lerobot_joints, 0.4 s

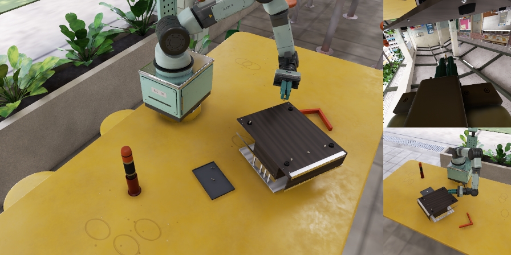R joints -48 60 -10 101 -64 86 -22, 441 70 227, 33 -94 -8, 94 33 -1, 6. Camera 673 -879 911, -42 60 -68, 82 57 0
{"j1.pos": -47.5, "j2.pos": 59.6, "j3.pos": -9.7, "j4.pos": 100.7, "j5.pos": -64.0, "j6.pos": 86.2, "j7.pos": -22.4, "grip.pos": 7}

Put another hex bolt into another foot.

{"j1.pos": -53.3, "j2.pos": 72.3, "j3.pos": -12.4, "j4.pos": 91.4, "j5.pos": -69.2, "j6.pos": 92.9, "j7.pos": -20.7, "grip.pos": 0}
